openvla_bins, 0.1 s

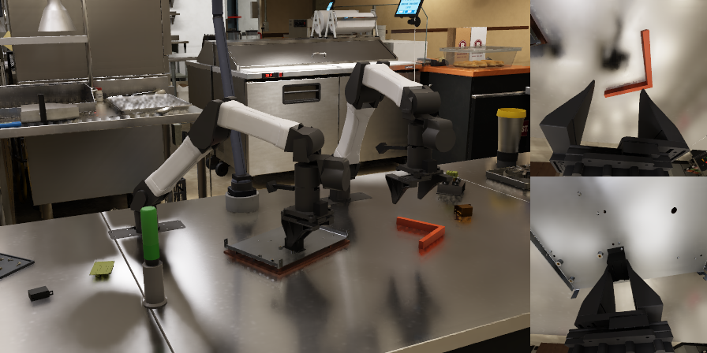R 68 152 1375, 2 97 26, 70 -20 68, 24. L 359 52 1462, 4 97 25, 92 -14 38, 75. Camera 1307, -2 -96 -26

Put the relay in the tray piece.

128 128 128 128 128 128 133 128 128 128 128 128 128 255
